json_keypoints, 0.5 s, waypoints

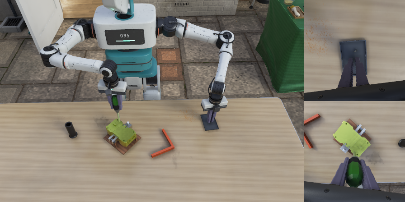R 448 -45 208, -1 0 -100, -17 -99 0, 32. L 407 465 26, 0 0 -100, -19 98 0, 8. Base. Camera 1278 155 1173, -67 -2 -75, 1 100 -3
{"right": {"points": [449.9, -45.6, 328.5, 452.5, -19.7, 208.4, 443.9, -71.2, 208.5]}, "left": {"points": [406.9, 465.1, 146.1, 404.7, 479.1, 26.1, 410.0, 451.6, 26.1]}, "base": [0.0, 0.0, 0.000]}

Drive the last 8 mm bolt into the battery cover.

{"right": {"points": [449.8, -45.6, 329.3, 450.0, -35.4, 209.3, 446.6, -55.4, 209.3]}, "left": {"points": [399.1, 462.4, 145.9, 387.1, 470.2, 25.9, 411.6, 454.6, 26.0]}, "base": [0.2, 0.1, 0.000]}
